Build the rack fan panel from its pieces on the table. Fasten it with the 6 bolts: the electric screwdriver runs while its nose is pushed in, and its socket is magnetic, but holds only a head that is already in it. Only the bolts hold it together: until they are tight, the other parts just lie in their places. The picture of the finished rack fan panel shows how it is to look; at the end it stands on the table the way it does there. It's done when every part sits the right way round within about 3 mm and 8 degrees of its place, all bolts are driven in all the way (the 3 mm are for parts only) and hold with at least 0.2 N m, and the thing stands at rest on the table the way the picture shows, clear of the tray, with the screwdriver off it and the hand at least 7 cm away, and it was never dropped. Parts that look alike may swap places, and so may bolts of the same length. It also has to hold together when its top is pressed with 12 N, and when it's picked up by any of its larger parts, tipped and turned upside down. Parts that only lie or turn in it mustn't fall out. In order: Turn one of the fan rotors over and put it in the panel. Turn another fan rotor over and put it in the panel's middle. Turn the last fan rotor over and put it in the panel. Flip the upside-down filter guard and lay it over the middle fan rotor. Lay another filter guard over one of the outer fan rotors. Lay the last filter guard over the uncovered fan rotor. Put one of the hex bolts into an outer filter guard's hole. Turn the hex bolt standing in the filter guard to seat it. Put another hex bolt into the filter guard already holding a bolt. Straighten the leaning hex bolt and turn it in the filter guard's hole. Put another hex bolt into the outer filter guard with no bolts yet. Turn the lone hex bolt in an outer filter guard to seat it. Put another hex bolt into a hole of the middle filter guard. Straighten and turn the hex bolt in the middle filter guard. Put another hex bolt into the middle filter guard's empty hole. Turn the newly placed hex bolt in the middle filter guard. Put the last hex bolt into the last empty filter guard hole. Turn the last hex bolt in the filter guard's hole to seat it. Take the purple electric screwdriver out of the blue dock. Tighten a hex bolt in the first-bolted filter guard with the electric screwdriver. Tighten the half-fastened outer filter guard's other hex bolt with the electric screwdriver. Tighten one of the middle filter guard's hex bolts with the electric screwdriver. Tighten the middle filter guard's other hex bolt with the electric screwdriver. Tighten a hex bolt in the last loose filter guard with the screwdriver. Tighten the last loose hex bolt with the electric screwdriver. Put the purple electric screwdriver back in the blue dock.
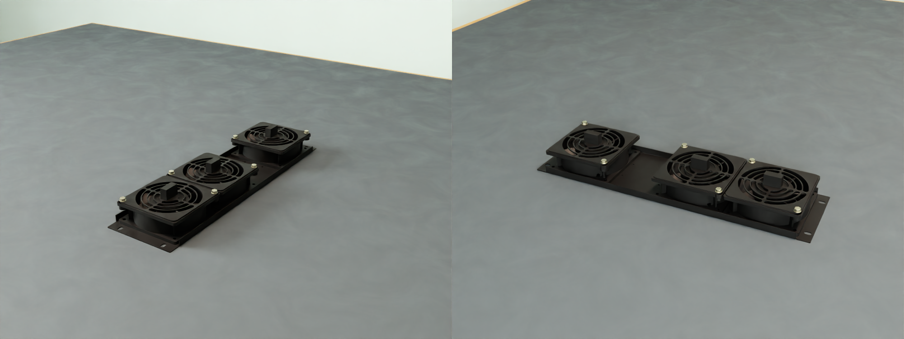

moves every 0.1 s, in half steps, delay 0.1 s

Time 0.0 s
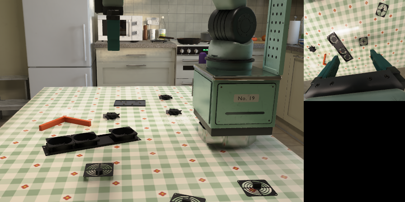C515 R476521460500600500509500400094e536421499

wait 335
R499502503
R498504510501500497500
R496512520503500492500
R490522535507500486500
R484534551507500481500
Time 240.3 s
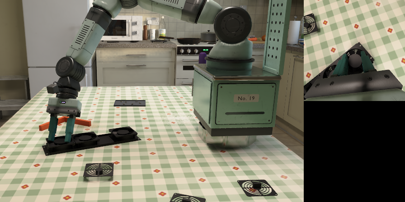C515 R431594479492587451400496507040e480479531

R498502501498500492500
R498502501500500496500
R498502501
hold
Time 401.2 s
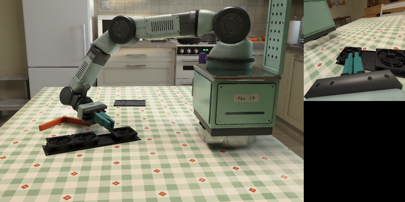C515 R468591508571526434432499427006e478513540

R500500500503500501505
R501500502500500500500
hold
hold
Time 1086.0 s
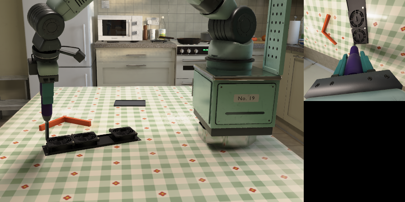C515 R426559473483592535539539417037e499459477

R506512489509500505500
R503508497
R502502499
R501498502
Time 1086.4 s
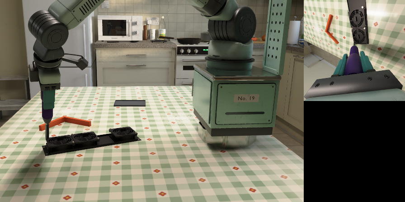C515 R427561470479588543538548420037e501462470

R501496502
R501494502
R500492500
hold
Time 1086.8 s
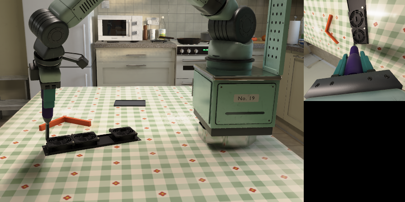C515 R427560470479589541538546420037e501461471

hold
hold
hold
hold
hold
hold
R500498500
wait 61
R501494502
R503490505
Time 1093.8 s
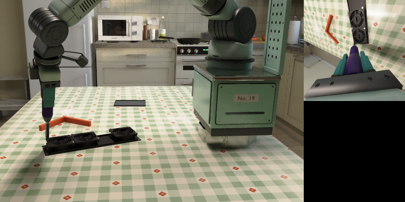C515 R427559470480589541538546420037e501461471

R510486517499500498500
R520482533499498498500
R532478551497498497500
R543478568496498495500
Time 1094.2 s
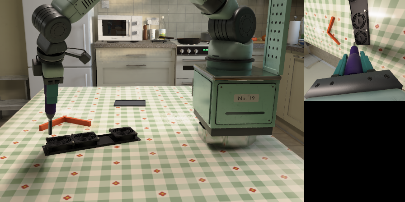C515 R430557475480589541539545420037e504454475

R550480578496496495500
R555482585496496495500
R557484586494498496500
R558486588494498496500
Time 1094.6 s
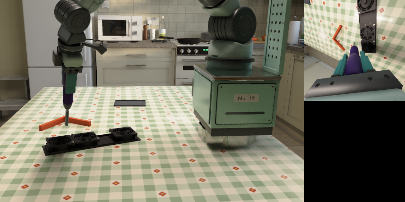C515 R439553490481591537542541419037e508444483

R557488586495498494500
R560488587495498494500
R560486587496498495500
R561486589496498495500
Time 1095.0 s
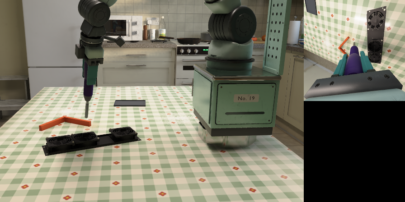C515 R454551511484594531545535418037e516432497

R562488586494500496500
R563490583494500496500
R562492581494500496500
R565492584496500495500
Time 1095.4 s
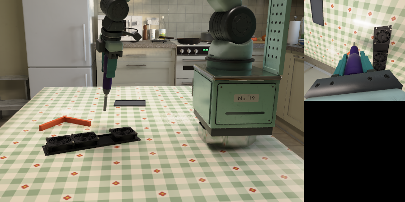C515 R467549529486595527547530417037e522426510

R566490582497500497500
R566490582495500498500
R567492583494502496500
R569492583494502496500
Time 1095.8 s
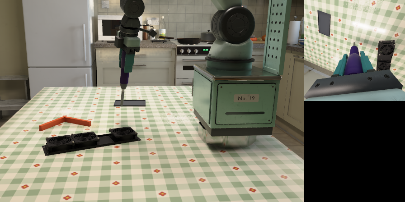C515 R479548545488596524547527416037e528422518

R567492579495502498500
R566494575495502498500
R568494576495504498500
R570494580495504498500
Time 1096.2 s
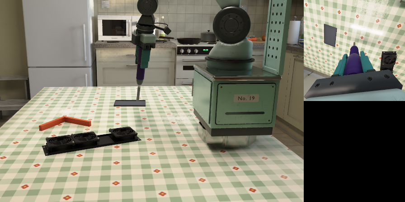C515 R493547561490598519547522414037e536420529

R569494578497504497500
R572492579496504495500
R574492578494504496500
R573492576495506498500
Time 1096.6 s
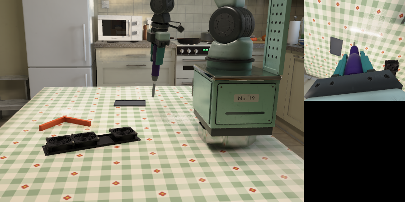C515 R510546580493599515544517412037e546419540

R570492575495506498500
R573492576495506498500
R576488579495508498500
R575488576495510498500
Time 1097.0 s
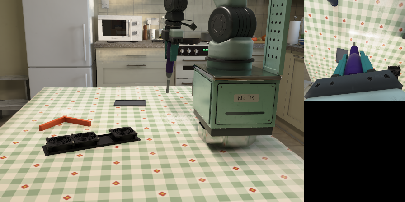C515 R526544597494599511540512409037e552421548

R573486576495510498500
R573486576495510498500
R573482576497512497500
R573480576497516497500
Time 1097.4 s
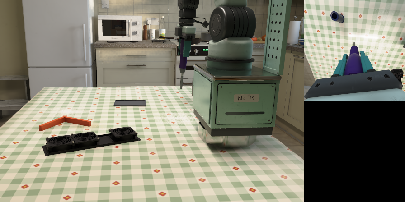C515 R541542613497600506533507406037e557423556

R568474576495518498500
R563472574495518498500
R560470572497518499500
R552472564497518499500
